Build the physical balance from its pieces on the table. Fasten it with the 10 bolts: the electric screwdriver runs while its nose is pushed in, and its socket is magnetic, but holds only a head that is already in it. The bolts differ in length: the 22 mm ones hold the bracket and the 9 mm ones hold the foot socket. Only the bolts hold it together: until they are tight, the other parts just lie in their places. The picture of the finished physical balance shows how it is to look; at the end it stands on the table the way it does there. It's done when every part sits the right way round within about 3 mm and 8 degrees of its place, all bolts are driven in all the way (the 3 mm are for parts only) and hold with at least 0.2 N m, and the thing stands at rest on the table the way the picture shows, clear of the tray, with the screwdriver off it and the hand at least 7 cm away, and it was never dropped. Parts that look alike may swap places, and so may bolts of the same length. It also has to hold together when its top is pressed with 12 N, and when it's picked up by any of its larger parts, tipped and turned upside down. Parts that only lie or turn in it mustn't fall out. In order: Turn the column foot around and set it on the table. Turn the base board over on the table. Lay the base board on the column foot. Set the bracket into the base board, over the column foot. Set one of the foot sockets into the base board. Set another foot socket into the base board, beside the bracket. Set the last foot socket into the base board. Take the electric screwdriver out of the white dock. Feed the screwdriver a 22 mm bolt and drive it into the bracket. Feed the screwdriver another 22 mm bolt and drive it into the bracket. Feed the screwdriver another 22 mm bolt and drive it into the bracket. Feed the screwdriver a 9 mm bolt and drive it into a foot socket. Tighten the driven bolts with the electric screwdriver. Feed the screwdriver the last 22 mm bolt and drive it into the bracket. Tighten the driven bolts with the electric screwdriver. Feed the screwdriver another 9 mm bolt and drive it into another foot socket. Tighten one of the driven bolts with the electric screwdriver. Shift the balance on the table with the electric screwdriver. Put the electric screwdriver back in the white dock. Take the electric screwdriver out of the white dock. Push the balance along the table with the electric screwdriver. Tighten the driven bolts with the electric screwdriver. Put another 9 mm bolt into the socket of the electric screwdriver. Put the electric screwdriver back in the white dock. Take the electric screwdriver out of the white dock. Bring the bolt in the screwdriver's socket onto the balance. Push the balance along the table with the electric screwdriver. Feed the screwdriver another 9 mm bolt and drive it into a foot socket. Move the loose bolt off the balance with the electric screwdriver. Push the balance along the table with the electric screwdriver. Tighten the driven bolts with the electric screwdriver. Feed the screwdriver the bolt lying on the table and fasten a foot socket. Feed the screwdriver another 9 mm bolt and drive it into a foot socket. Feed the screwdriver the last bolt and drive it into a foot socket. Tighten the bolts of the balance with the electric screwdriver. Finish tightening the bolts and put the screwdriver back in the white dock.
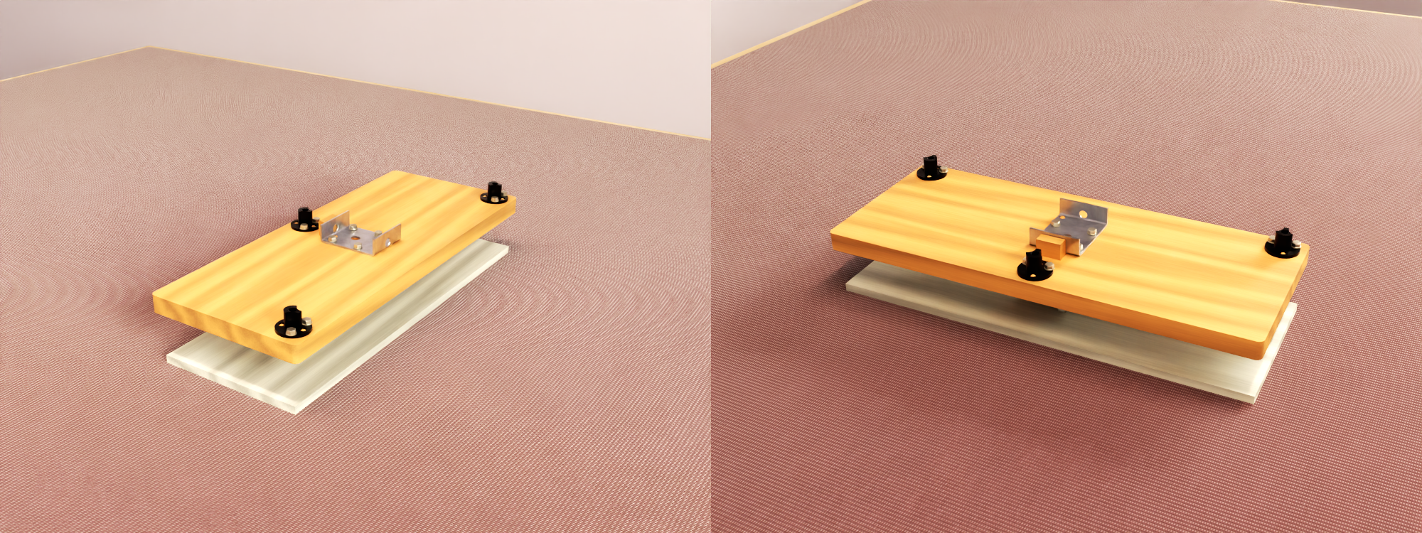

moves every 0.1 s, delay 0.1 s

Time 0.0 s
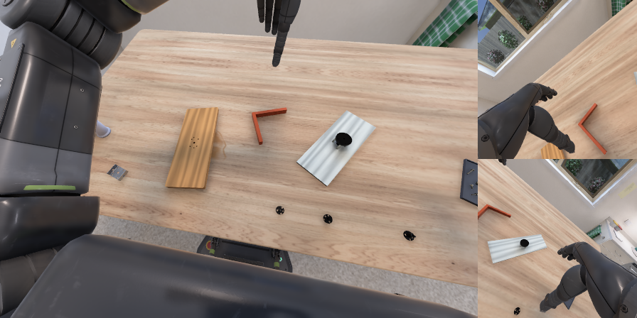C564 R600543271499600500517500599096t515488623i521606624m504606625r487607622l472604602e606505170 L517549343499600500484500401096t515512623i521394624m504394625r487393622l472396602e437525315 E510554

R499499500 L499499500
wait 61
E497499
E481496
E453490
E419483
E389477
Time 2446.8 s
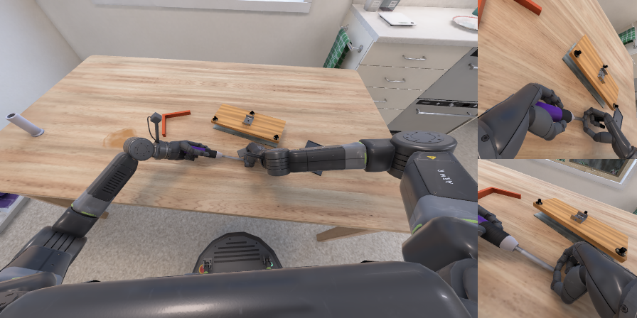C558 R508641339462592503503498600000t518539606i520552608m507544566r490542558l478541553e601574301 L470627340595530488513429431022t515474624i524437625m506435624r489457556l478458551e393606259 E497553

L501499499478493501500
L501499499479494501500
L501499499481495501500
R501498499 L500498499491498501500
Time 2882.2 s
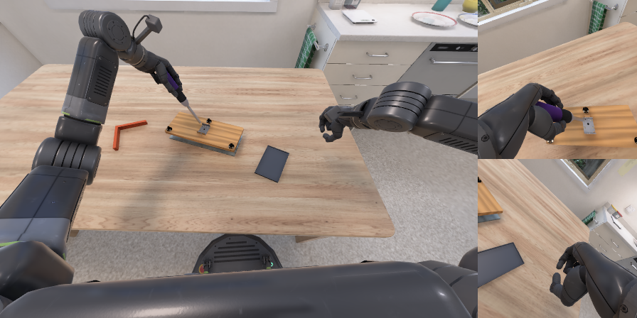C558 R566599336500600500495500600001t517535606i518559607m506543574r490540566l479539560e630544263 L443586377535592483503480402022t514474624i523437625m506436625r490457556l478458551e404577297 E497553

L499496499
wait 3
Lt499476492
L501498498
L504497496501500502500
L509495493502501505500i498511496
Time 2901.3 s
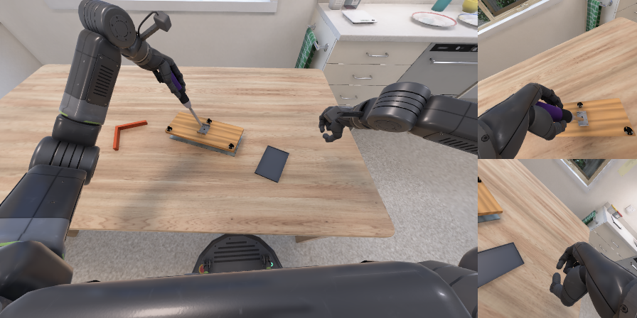C558 R566600337500600499495500600001t517535606i518559607m506543574r490540566l479539560e630544263 L448582370526595483503482402023t515474624i523436624m507435625r490457556l478458551e403577297 E497553

L494477502503495514500
L493476504504494515500
L494479505504494514500
L496483504503495512500
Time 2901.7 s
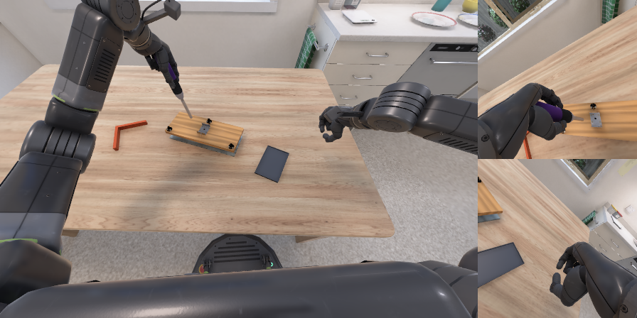C558 R566600337500600500495500600001t517535606i518559607m506543574r490540566l479539560e630544263 L445573372507599490515489402023t515474624i523436624m507435625r490457556l478458551e405567302 E497553

L497486502502497510500
L498490501502498507500
L498493500
L499497499501499501500
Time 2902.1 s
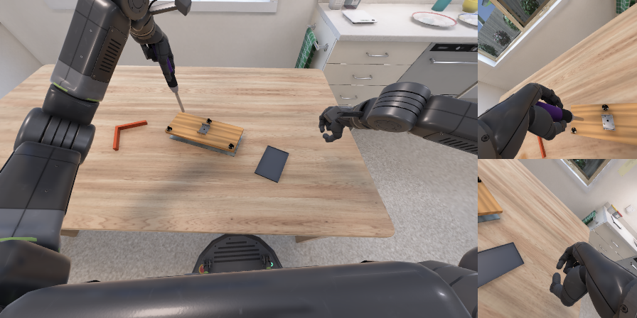C558 R566600336499600499495500600001t517535606i518559607m506543574r490540566l479539560e629544263 L444569373497600493519493402023t515474624i523436624m507435625r490457556l478458551e407563303 E497553

L499497499
L499498499500500500500
hold
hold
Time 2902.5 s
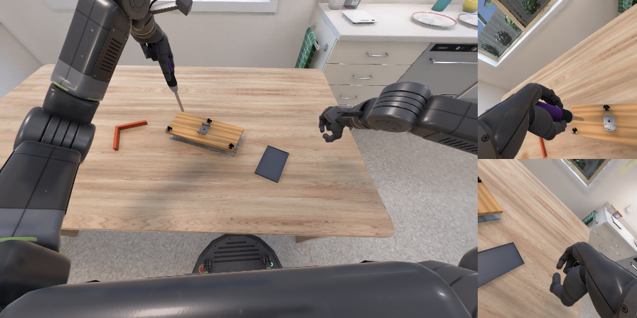C558 R566600337499600499495500600001t517535606i518559607m506543574r490540566l479539560e630544263 L444569374496600493519494402023t515474624i523436624m507435625r490457556l478458551e407563303 E497553

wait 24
Li499509498
hold
hold
Li498509497
hold
hold
hold
hold
hold
hold
hold
hold
hold
hold
hold
hold
hold
hold
Lm499512495
hold
hold
hold
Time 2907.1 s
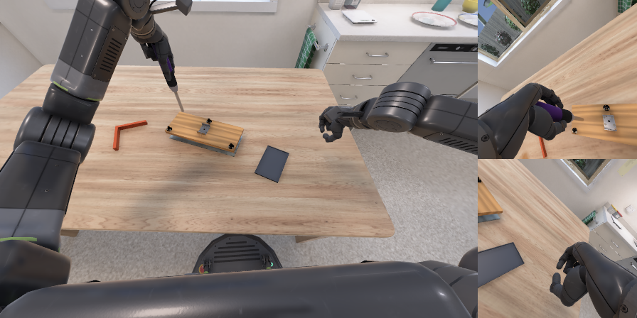C558 R566600337499600499495500600001t517535606i518559607m506543574r490540566l479539560e630544263 L444569374496600493519494402023t515474624i524436625m506436625r490457556l478458551e407563303 E497553

hold
hold
hold
hold
hold
hold
hold
hold
hold
hold
hold
Lt501476492
hold
hold
hold
hold
hold
hold
hold
hold
hold
hold
hold
hold
hold
hold
Lt500476492
hold
hold
hold
hold
hold
hold
hold
hold
hold
hold
hold
hold
hold
hold
hold
hold
hold
hold
hold
hold
hold
hold
hold
hold
Lt501476492
hold
hold
hold
hold
hold
hold
hold
hold
hold
hold
hold
hold
hold
hold
hold
hold
hold
hold
hold
hold
hold
hold
hold
hold
Li498510497
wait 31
L499498496
L498498493
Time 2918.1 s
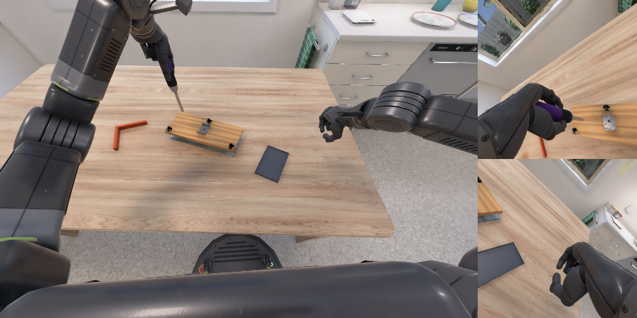C558 R566600337499600499495500600001t517535606i518559607m506543574r490540566l479539560e630544263 L444569374496600493519494402023t514474624i523436625m506436625r490457556l478458551e407563303 E497553

L495498487500499500500
L493497481500498500500e485499493
L491496473500498501500e476494489
L490496466500498501500e471490485
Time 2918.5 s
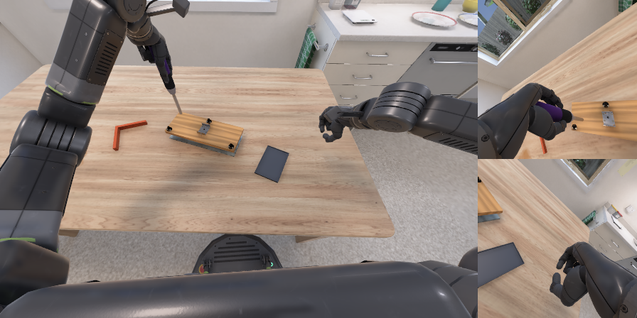C558 R566600336499600499495501600001t517535606i518559607m506543574r490540566l479539560e629544263 L442569369496600493520494402023t514474624i523436625m506436625r490457556l478458551e404564302 E497553

L489496461499497500500e468487481
L488495459499497500500e467484479
L488496459499497500500e469483478
L489497461499497500500e472483477
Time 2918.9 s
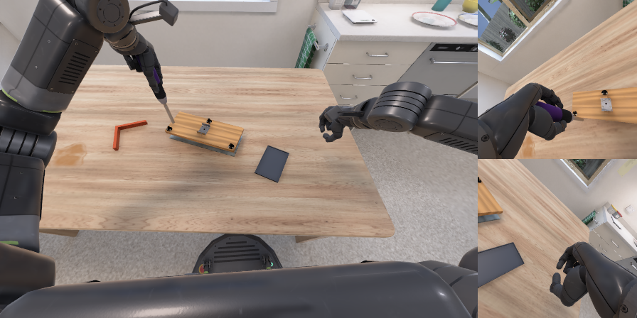C558 R566599336499600500495500600001t517535606i518559607m506543574r490540566l479539560e630544263 L439568355496600493524494403023t514474624i523436625m506436625r490457556l478458551e391559295 E497553

L491497466e476483479
L492497472500498500500e480484482
L494498480e486488487
L495496488
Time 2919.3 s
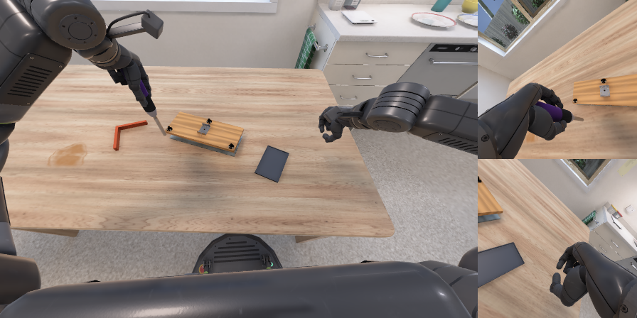C557 R573595337500600499494501600001t517535606i518559607m506543574r490540566l479539560e637540265 L441563342496600493528494404022t514474624i523436625m506436625r490457556l478458551e388548286 E497553

L497497493499500500500e496494495
hold
hold
hold
